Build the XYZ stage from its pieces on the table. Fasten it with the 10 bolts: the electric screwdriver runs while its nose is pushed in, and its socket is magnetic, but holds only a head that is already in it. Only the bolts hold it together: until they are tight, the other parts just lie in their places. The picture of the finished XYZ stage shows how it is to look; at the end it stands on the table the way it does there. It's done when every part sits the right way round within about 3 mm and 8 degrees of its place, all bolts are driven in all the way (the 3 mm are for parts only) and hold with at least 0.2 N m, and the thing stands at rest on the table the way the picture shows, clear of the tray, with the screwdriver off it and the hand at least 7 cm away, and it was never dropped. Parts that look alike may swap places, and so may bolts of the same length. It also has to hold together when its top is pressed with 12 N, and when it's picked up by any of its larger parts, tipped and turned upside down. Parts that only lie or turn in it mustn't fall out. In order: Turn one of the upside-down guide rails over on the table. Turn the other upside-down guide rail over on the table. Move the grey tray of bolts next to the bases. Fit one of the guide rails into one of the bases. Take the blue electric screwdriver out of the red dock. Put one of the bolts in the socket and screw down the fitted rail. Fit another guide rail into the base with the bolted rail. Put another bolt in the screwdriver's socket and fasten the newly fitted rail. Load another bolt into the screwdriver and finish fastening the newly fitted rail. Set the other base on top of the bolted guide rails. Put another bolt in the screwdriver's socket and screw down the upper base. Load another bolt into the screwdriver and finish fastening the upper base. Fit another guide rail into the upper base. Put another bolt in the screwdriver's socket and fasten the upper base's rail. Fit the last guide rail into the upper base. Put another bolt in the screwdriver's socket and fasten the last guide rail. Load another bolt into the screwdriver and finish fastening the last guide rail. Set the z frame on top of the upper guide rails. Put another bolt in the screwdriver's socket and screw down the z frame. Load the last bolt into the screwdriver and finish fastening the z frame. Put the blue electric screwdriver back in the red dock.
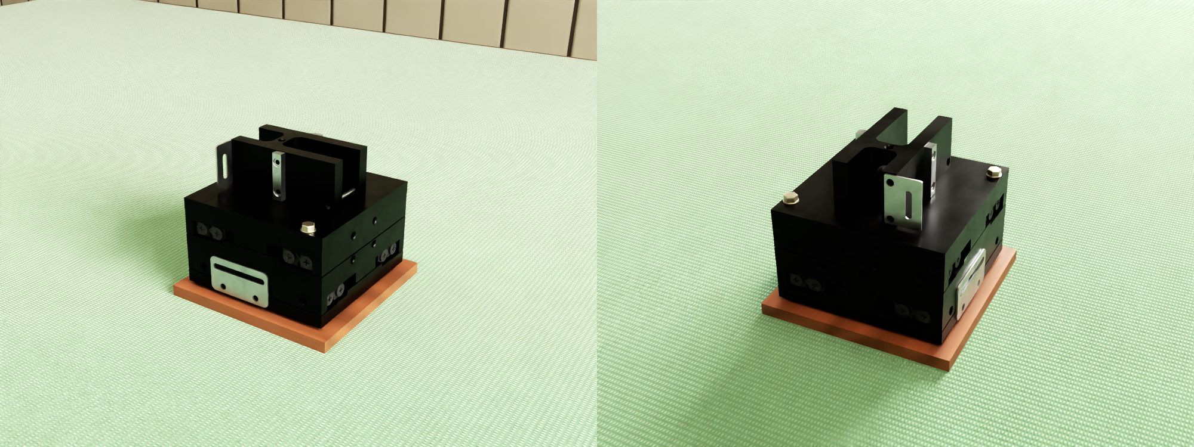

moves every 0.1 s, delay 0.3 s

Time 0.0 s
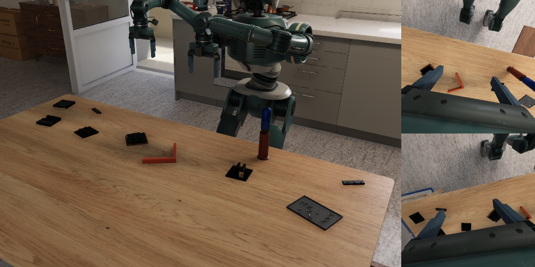C527 R432625703499600501585501448110e454570775 L503628639503600498587496450110e572587615

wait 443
R497502500499499501500
R494504499499498502500
R490506498498498503500
R487508497497497504500
R483511496496495505500
R479514495496494506500e493516503
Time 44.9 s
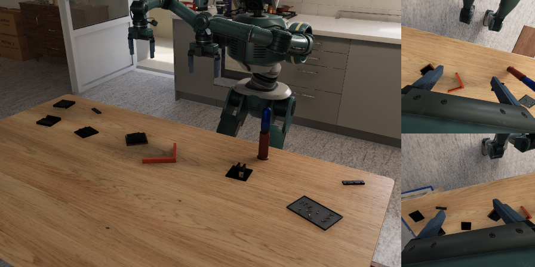C527 R430627703497600499586502449110e454571776 L503628639503600498587496450110e572587615

R476516494496493508500
R474517493496491509500e493520503
R473519491495490511500
R471521489495488512500e492526502
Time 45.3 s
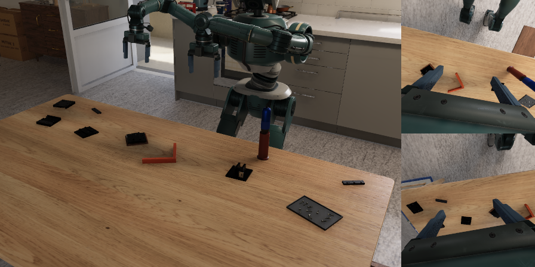C527 R423632701490599493589506456110e452576777 L503628639503600498587496450110e572587615

R470522487495487514500e491529501
R470523484496485515500e492531499
R472524481497484516500e492531497
R474525478497482518500e492533496
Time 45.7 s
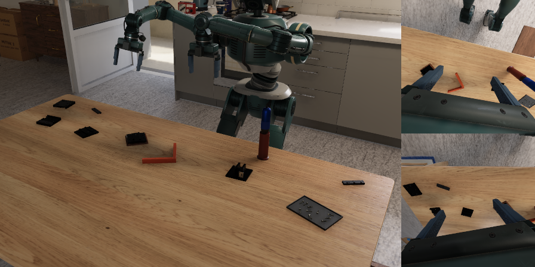C527 R409642697474595483594520472110e448588777 L503628639503600498587496450110e572587615

R476523473497480519500
R481524467498478521500
R486524463500476523500
R492521457500474524500
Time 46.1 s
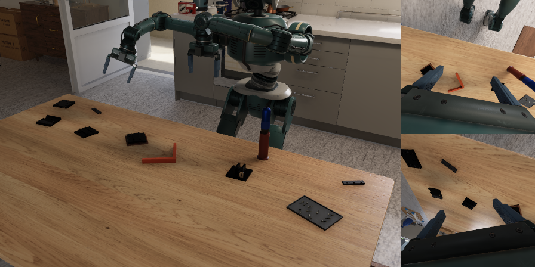C527 R398652687458585469590543495110e445602776 L503628640503600498587496450110e572586615

R499517451500473525500
R507514445500472528500e498540479
R515509441500470531500
R521498439499469534500
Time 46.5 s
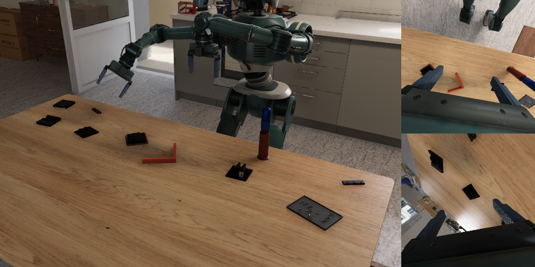C527 R393661670446569451567570525110e443619769 L503628639503600498587496450110e572587615

R524483440497469537500e500521478
R526470444496468541500
R527460451496467544500e497502485
R530459461497466546500
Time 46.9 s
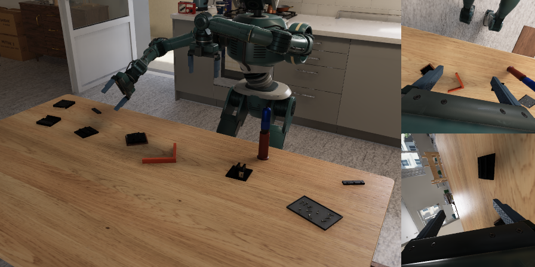C527 R399663648446545429520589542110e443630762 L503628639503600498587496450110e572587615

R534464471499467545500
R539476480502467545500
R541490488505467544500e495488495
R541504495507467542500
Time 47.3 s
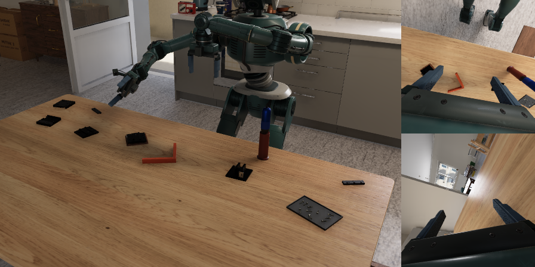C527 R410647628469512406445578529110e442632755 L503628639503600498587496450110e572587615

R538517502511467539500
R532525509512468537500
R524530515514470535500
R517534519516472532500
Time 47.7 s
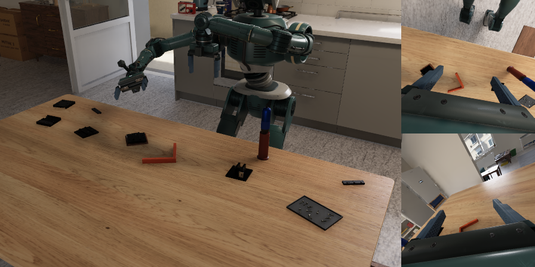C527 R429645624515516402403521489110e439627751 L503628639503600498587496450110e572587615

R508534523518474529500
R501533527519476526500
R493530530520479524500
R485527533521482523500
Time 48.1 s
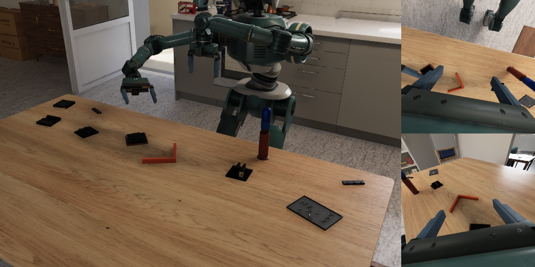C527 R437656630536545418413485454110e438624749 L503628639503600498587496450110e572587615

R480522534521484521500
R477517534521486519500
R475512534520489517500
R474507532519491515500
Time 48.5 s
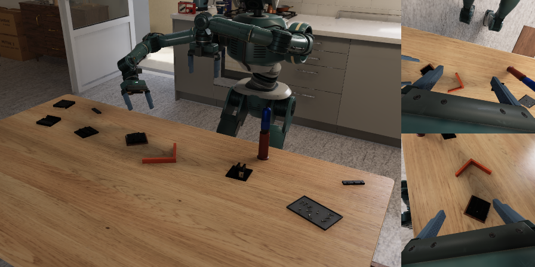C527 R432670644533581451441477423110e437619745 L503628639503600498587496450110e572587615

R474504531518493513500
R476500528516494512500
R479498525514496510500e499490496
R482496521512497508500
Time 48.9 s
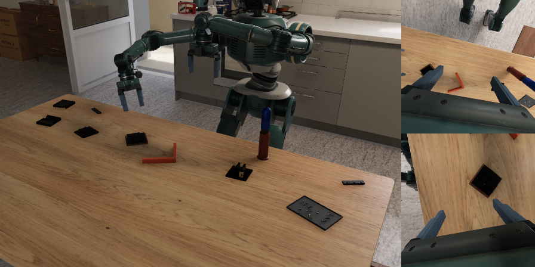C527 R421673658518596480457489410110e436616743 L503628639503600498587496450110e572587615

R485496517510498507500
R488497514508499505500
R492497510506499504500
R496498505
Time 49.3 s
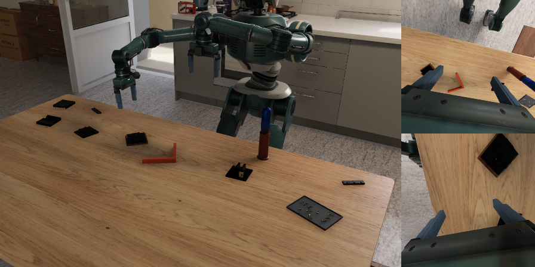C527 R413672668505600498463500407110e436613741 L503628640503600498587496450110e572586615

R498499502502500501500
hold
R500500500500500500500
hold
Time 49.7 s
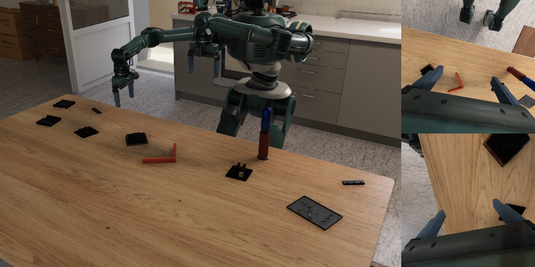C527 R410671670502600504463504407110e436612741 L503628639503600498587496450110e572586615

hold
R500502499
R500507499
R501515499
R501524500
R500529500
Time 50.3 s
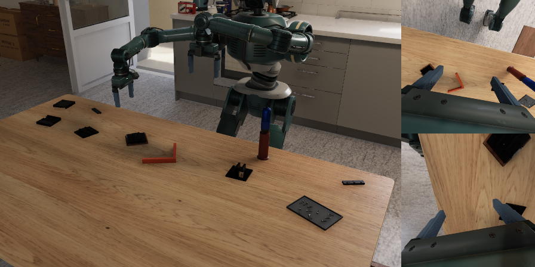C527 R410672670502600504463504407110e436613741 L503628639503600498587496450110e572586615

R500526500
R500520500
R500513500
R500507500
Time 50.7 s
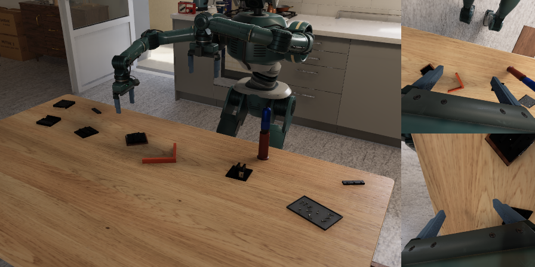C527 R411682670502600504463504407110e436616740 L503628639503600498587496450110e572586615

hold
hold
hold
hold
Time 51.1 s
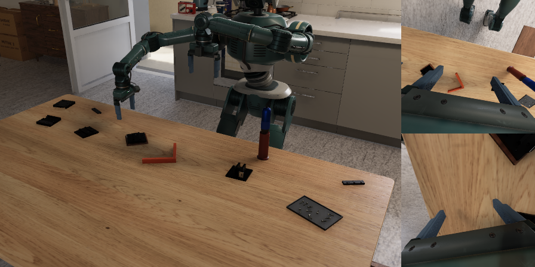C527 R411687670502600504463504407110e436617739 L503628639503600498587496450110e572586615

hold
B501498500
B503494500
B506490500
B508486500
B510483500
B512479500
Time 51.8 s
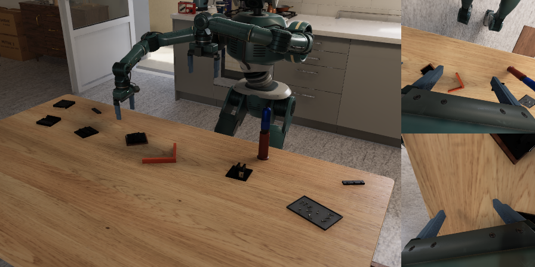C527 R409687670502600504463504407110e434617739 L501628640503600498587497450110e570586615

B514476500
B515472499
B516470499
B518468500
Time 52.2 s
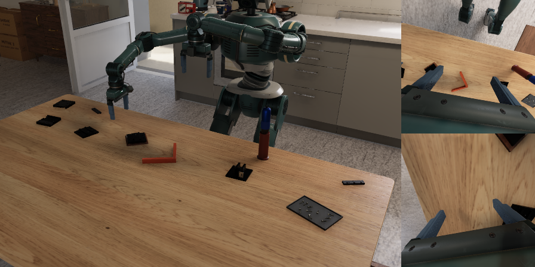C527 R402687670502600504463504407110e427617739 L494628640503600498587497450110e563586615

B520466500
B521464500
B521462500
R500500500 B522461500
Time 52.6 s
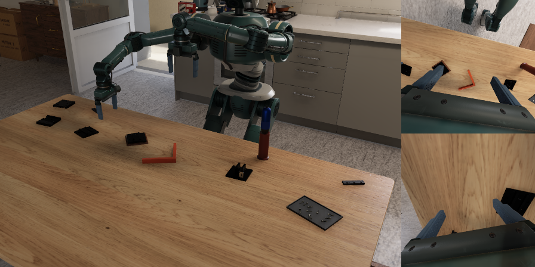C527 R387687671502600504463504407110e413617740 L479628640503600498587496450110e549586616

B522460499
B522460499
B522461500
B522462500
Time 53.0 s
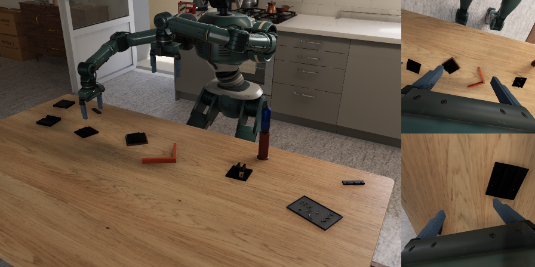C527 R366687672502600504463504407110e390617741 L459628641503600498587496450110e525586616

B521463500
B520463499
B519465499
B519467500
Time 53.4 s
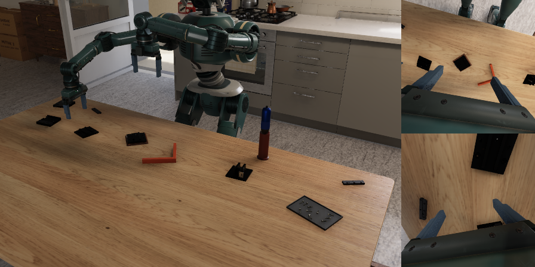C527 R347687672502600504463504407110e371617742 L440628641503600498587496450110e506586617

B517470500
B516473500
B514476500
B512479500
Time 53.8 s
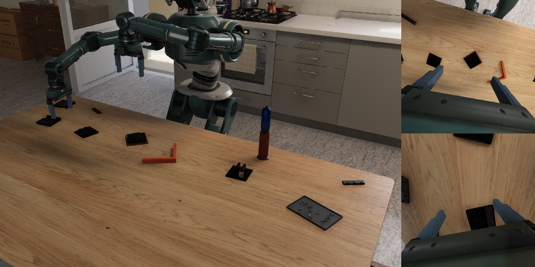C527 R331687673502600504463504407110e355617742 L423628642503600498586496450110e490586618

B509482500
B507486500
B506490500
B504494499
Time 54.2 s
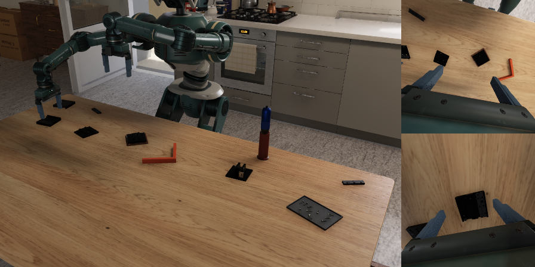C527 R319687674502600504463504407110e344617743 L411628642503600498586496450110e479586618

hold
hold
hold
hold
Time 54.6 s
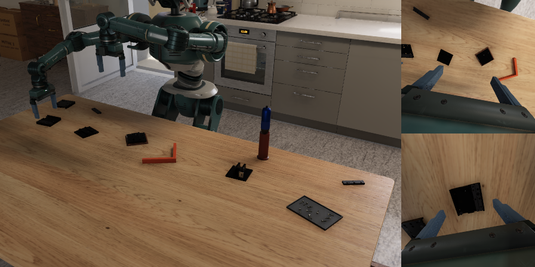C527 R315687674502600504463504407110e341617743 L407628643503600498586496450110e476586618

hold
hold
hold
hold
